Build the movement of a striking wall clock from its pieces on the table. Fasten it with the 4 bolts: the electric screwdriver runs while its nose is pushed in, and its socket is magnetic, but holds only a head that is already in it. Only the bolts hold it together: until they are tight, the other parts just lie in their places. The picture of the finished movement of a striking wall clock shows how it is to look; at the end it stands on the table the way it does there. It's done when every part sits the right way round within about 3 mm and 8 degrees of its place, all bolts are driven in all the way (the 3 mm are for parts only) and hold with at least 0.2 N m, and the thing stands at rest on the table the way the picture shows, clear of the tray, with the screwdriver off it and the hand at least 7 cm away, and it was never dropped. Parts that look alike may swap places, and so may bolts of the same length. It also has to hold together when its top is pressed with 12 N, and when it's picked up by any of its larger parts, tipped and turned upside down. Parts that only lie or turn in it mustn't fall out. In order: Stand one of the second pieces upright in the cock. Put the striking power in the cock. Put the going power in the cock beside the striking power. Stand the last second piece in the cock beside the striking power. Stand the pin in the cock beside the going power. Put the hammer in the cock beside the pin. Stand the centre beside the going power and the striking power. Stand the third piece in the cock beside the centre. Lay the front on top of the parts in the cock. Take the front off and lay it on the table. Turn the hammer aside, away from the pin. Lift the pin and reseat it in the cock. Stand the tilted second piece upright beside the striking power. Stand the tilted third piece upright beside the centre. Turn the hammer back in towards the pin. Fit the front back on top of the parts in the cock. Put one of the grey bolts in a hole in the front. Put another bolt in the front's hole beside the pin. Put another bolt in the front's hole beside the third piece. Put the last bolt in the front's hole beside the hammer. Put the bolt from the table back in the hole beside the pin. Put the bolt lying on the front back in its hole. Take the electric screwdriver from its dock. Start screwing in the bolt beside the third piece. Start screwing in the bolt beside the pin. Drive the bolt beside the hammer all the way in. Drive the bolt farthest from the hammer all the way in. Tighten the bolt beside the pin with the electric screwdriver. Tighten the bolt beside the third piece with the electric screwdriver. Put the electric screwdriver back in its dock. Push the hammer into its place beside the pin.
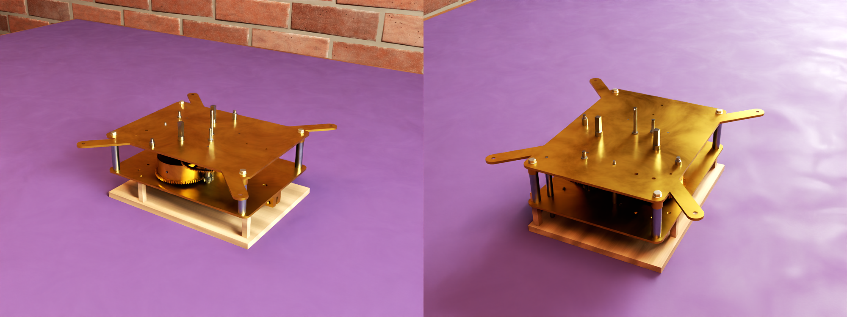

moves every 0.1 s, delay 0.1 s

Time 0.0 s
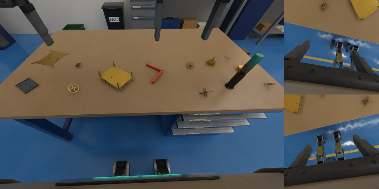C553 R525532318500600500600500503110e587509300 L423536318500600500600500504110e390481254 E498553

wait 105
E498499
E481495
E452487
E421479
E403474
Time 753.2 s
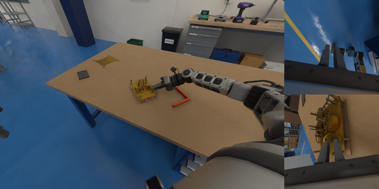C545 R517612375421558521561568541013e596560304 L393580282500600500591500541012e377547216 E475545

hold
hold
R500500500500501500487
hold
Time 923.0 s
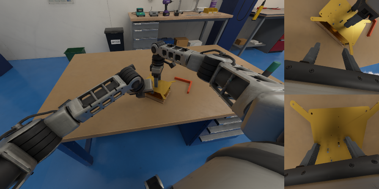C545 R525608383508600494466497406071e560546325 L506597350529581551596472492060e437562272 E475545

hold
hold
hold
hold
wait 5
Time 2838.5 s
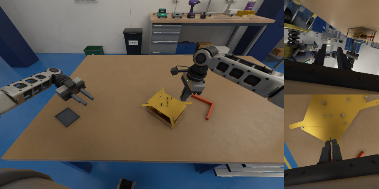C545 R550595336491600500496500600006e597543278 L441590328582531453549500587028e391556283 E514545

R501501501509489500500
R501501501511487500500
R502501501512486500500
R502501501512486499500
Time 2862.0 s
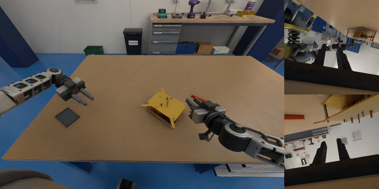C545 R557591332485531594401500484028e622555239 L441589328582531453549500587028e390556283 E514545

L500477501
L500484500
hold
L500499500
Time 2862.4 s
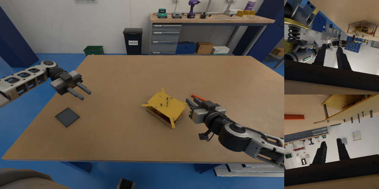C545 R557591332485531594401500484028e621555239 L440581328582532453549500587028e388553283 E514545

hold
hold
hold
R501500500 L501500501 B496500496
R505500497500501500500 L505500503500501500500 B486500485
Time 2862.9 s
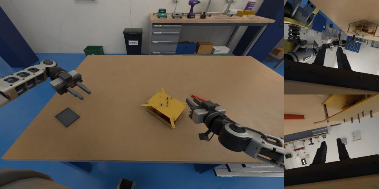C545 R557591332485531594401500484028e622555239 L440581328583531453549500587028e388553283 E514545

R513499492500503500500 L513500505500503500500 B472501469
R521499487500505500500 L521499507500506500500 B458502454
R524499485500506500500 L525499508500506500500 B448502444
R521499486500505500500 L523499508501505500500 B443503439
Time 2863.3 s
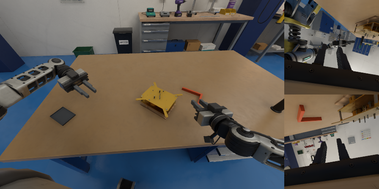C545 R564591329490532594401500489028e623554240 L447581331580531448555501584028e392555288 E514545

R515500490500504500500 L516500505501503500500 B443503438
R507500495 L507501503500502500500 B447503441
R499500501500500500500 L499501501500500500500 B454502450
R490500507500498500500 L490500498500498500500 B466502463
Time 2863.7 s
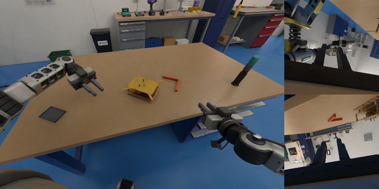C545 R569591325494532595400500494028e626552235 L453581333577531445558500581028e398557293 E514545

R482500512500496500500 L481500494500495500500 B481501478
R477501516500494500500e493505521 L475501493500494500500 B495500491
R478502514500495500500 L478501493500495500500 B505500493
R488501507500497500500 L489500495500497500500 B512500486
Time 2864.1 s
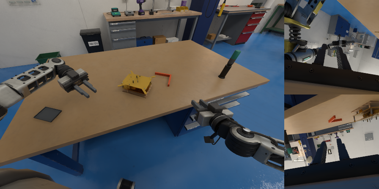C545 R561591330488531594401500487028e623553235 L445580330581532450553500585028e393556287 E514545

R501501499500500500500 L501500500499500500500 B518500475
R511501495500502500500 L511500505499503500500 B524499465
R515501493500504500500 L516501508500504500500 B529499456
R515500492500504500500 L516500508500504500500 B534498449
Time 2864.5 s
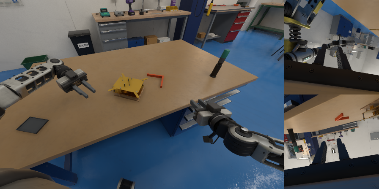C545 R562591330489531594401500488028e622554236 L446580331580531449553500585028e391555283 E514545

R513500491500504501500 L514500506500504500500 B538498442
R512500493500503501500 L513500506500503500500 B543497436
R511500494500503500500 L511500506500503500500 B547497431
R510501494500503500500 L510500505500503500500 B550497427
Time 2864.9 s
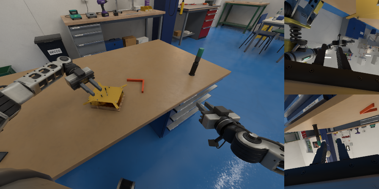C545 R568591326494531595400500493028e624552232 L452580333578531445558500582028e396557287 E514545

R508501494500502500500 L509500504500502501500e507497508 B552496423
R506500495500502500500 L507501502500502501500 B553496420
R505500497 L506500502 B554496419
R503500498 L504500501 B554496420
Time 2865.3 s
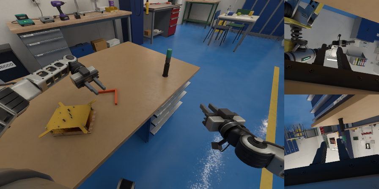C545 R571591324497531595400500497028e625551229 L455581335575531442561501579028e399557290 E514545

B554496421
R500500500 L500500500 B552496423
R498500502 L498500499 B549496426
R496500503500499500500 L496499498500499500500 B546497431
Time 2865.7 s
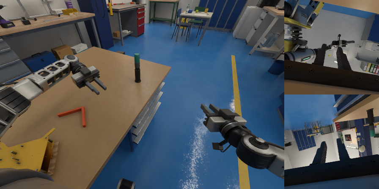C545 R571591323497532595400500497028e625551228 L455581335575531442561501579028e400557290 E514545

R495500503500498500500 L494499497500498500500 B543498436
R493500505500498500500 L491500496500497500500 B539498443
R491499506500498500500 L490500495500497500500 B534498450
R489499506500497500500 L489500495501497500500 B529499457
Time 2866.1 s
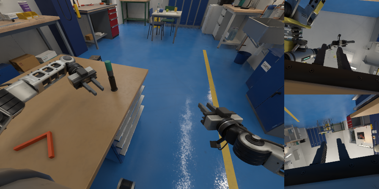C545 R569591325495532595400500494028e624552230 L452581334577531444558501581028e398557290 E514545

R488500507500497500500 L488500494501497500500 B523500465
R487500508500496500500 L486500493500497500500 B517500475
R486499508500496500500 L485500492500496499500 B511500484
R485499508500496500500 L485499492500495499500
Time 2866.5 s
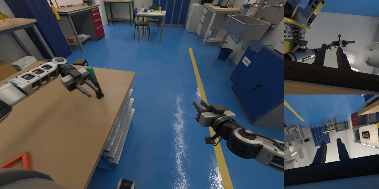C545 R563591329489532594401500489028e623553234 L447581331579532448555500584028e394556288 E514545

R485500508500496499500 L485500492500496500500
R487500506500497500500 L487500493500497500500
R493500503500498500500 L493500496
R498500502 L497500499
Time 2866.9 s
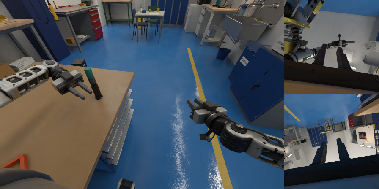C545 R558591332485532594401500484028e622555238 L441581328582531453550500587028e389553284 E514545

L499500500500500500500
hold
R499499500 L499500500
hold
R499500500
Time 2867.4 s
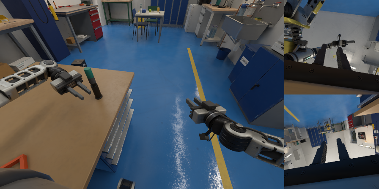C545 R557591332484532593401500484028e622555239 L441581328582531453550500587028e389553283 E514545

R500500500
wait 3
L500498500500500500510
L500484500
L500468501500500500514
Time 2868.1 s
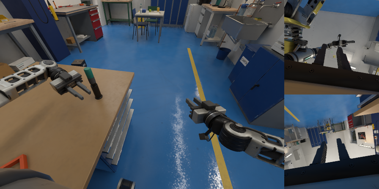C545 R557591332484532593401500484028e622555239 L440581328582531453550500587038e389553283 E514545

L501457501
L501453501501500501508
L500460505505501505500
L498470511509501508500
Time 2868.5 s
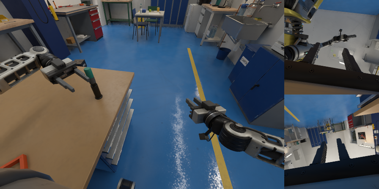C545 R557591332484532594401500484028e622555239 L441564328582533453550500587060e387548283 E514545

L497486516511502511500
L497498517512502512500
L497503517512503513500
L496504516512503513500e507490511
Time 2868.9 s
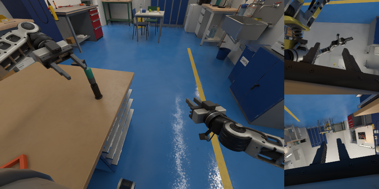C545 R557591332484532594401500484028e622555239 L440556334574552458552494585060e390544288 E514545

L497504517512503513500
L496503518512503513500e506486510
L496503518512504513500e505484509
L496502517512504514500
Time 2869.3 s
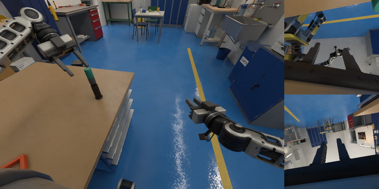C545 R557591332484532594401500484028e622555239 L438558342560572465558491581060e393540293 E514545

L497503517512504514500e506487508
L496503518511504514500
L496503519511504514500e507488508
L495502519511504514500
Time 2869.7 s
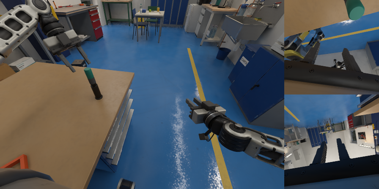C545 R557592332484532594401500484028e621555239 L436559350541588476565490575060e396534297 E514545

L495500518511505514500e507489507
L495500518510505514500
L495502518510505515500
L495504518509505515500
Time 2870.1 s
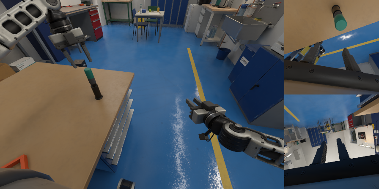C545 R557592332484532594401500484028e621556239 L434560358520597489572493569060e399530300 E514545

L496512515507504512500
L497520510506503508500
L498517505503502505500
hold
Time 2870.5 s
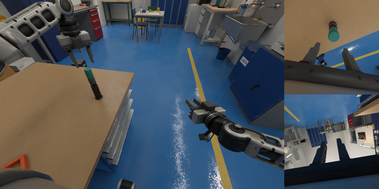C545 R557592332484532593401500484028e621556239 L432565364501600499577499564060e402530302 E514545

hold
hold
hold
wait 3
L499502501
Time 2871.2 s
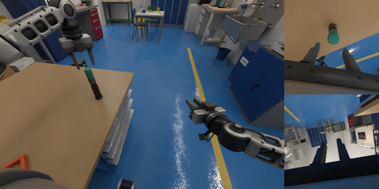C545 R557592332484532594401500484028e621556239 L432567365500600500578501563060e402531302 E514545

L496511506
L494522510500500500495
L495531508
L498535503501500499497
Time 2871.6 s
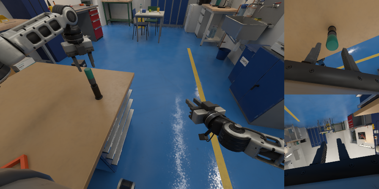C545 R557592332484532593401500484028e621556239 L430573367500600499578501563055e402532303 E514545

L499532501
L499527500e498506498
L499521501
L499516501
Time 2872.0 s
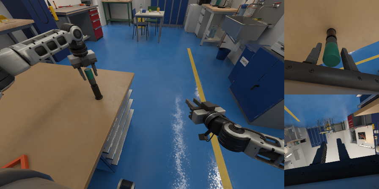C545 R557592332484532594401500484028e621556239 L430587368500600500578500563052e402538302 E514545

L500509501
hold
hold
L500500499500500500460
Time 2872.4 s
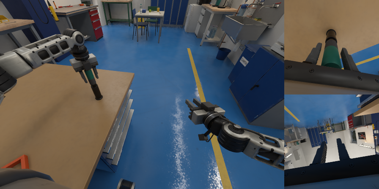C545 R557593332484532593401500484028e621556239 L430590368500600500577499563052e402539302 E514545

L500500500500500500460
L500500500500500500465
hold
hold
L501500500500500500500
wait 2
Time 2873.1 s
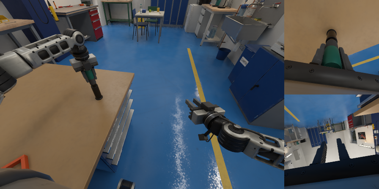C545 R557593332484532594401500484028e621556239 L430590368500600500577500563034e402539301 E514545

hold
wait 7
L501496501
L501490501
L500484501
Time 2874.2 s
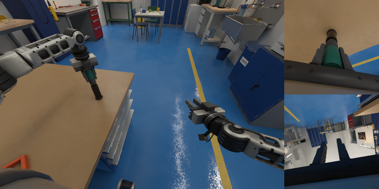C545 R557593332484532593401500484028e621556239 L430590368500600500577500563034e402539302 E514545

L499480500
L499476499
L499472498
L499467499
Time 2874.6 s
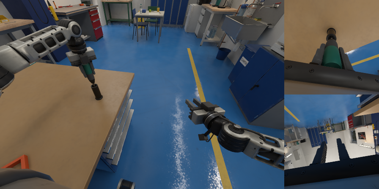C545 R557593332484532593401500484028e621556239 L430581368500600500578500563034e402536302 E514545

L499463500
L500464501
L500469501
L499479501
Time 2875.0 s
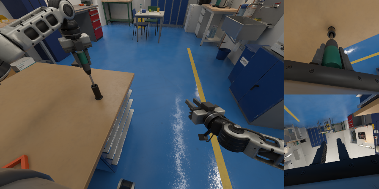C545 R557593332484532594401500484028e621556239 L429566368500600500577500563034e403531303 E514545

hold
L500498500
hold
hold
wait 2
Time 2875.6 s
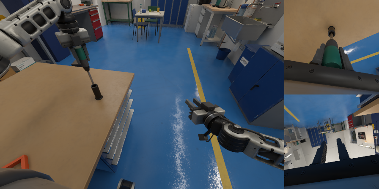C545 R557593332484532593401500484028e621556239 L429562368500600500577500563034e404529304 E514545

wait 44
L500495500
L501486499
L502478499e503487502
L501476499
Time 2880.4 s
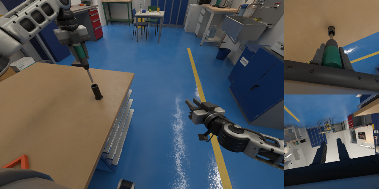C545 R557593332484532593401500484028e621556239 L429559368500600500577500563034e405528304 E514545

L499480499e502485500
L498490500
L499496500
hold
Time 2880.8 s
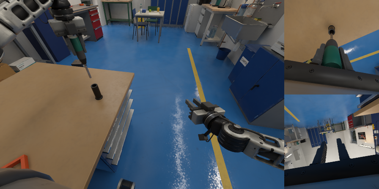C545 R557592332484532593401500484028e621556239 L429552368500600500577500563034e405523305 E514545

hold
hold
B499500501
R498500501 L498499499500499500500 B494500507
R493500503500498500500 L491499495500498500500 B484500517
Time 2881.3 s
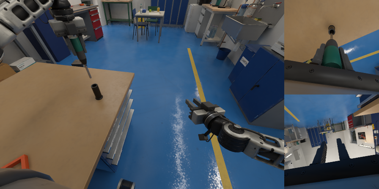C545 R557593332484532593401500484028e621556239 L429552368500600500577500563034e406523305 E514545

R487499505500497500500 L482498490500497500500 B473499528
R481498506500496500500 L476497487500496500500 B463499539
R480499507500495500500 L475498487500495500500 B455498548
R480499508500495500500 L476499488500495500500 B448497556
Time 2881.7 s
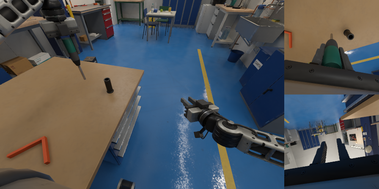C545 R551593335479532592402500478028e620557243 L421552364500600500574500567034e403523305 E514545

R483499506500496500500 L479498488500496500500 B442497563
R485499504501497500500 L482497489501497500500 B437496568
R487499503501498500500 L485498491500498500500 B434496570
R492500502500498500500 L491498493500498500500 B433496571
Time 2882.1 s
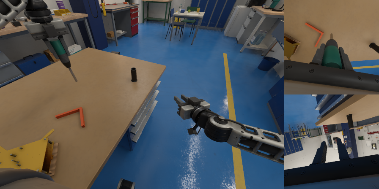C545 R544593338474532591404500473028e618559248 L412552360500600500570500572034e398525302 E514545

R497500502 L496498496 B434496571
L500499499 B437495568
R503500499 L504499502 B442496564
R508501497500501500500 L509499505500502500500 B447497557
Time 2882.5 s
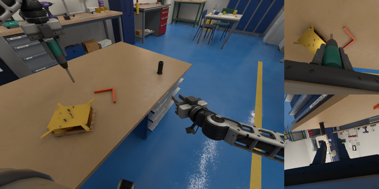C545 R542592339473532591404500472028e617559250 L411552359500600500569500572034e396525300 E514545

R511501496500502500500 L513499507 B454498550
R514500495500503500500 L517499509500503500500 B463498541
R517500495500504500500 L520499511500504501500 B472499530
R520501494500504500500 L524499513499504501500 B482500519
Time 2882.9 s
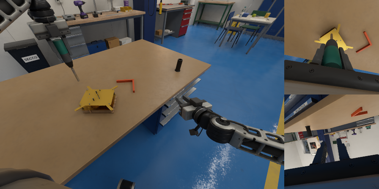C545 R547592337477532592403500475028e618558247 L417552362500600501572499570034e397525300 E514545

R520501492500505500500 L525499513499505500500e517494513 B492500508
R520501492500505501500 L525500512500505500500
R516501493500504501500 L521499510501504500500
R509500495 L512499506
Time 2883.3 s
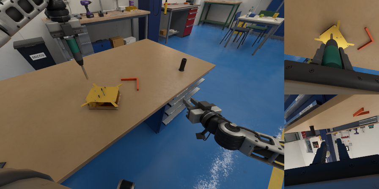C545 R555593333483532593402500482028e620557240 L427553367500600500576500564034e403523303 E514545

R503499498 L504498502
hold
hold
R501500500
R501500499 L501499500
